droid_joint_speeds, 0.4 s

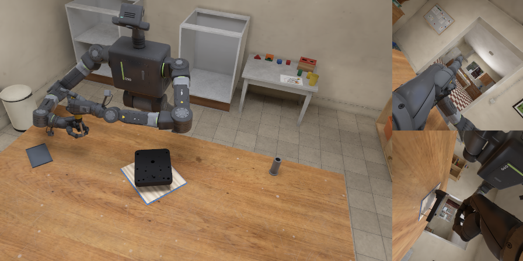R joints 31 43 -28 96 128 -78 -161, 429 -115 160, 45 87 -19, -89 46 0, 0, tips 18 40 106, 19 52 108, 6 45 63, -10 43 56, -22 42 51. L joints 81 24 -86 103 47 11 117, 393 -173 366, -52 -85 9, -85 50 -17, 0, tips 65 -95 79, 21 -34 64, 6 -30 59, -11 -27 54, -29 -43 71. Torso joints 265. Base. Camera 1317 624 1126, -75 -17 -65, -27 96 7

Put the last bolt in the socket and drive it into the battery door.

[-0.14, 0.07, 0.08, 0.16, -0.05, 0.23, 0.06, 1.00, 0.000, 0.000, 0.000, 0.000, 0.000, 0.000, 0.000, 0.000, 0.000, 0.000, 0.000, 0.000, 0.000, 0.000, 0.000, 0.00, 0.00, 0.00, 0.00, 0.00, 0.00, 0.00, 0.99, 0.000, 0.000, 0.000, 0.000, 0.000, 0.000, 0.000, 0.000, 0.000, 0.000, 0.000, 0.000, 0.000, 0.000, 0.000, 0.000, 0.000, 0.000, 0.000]
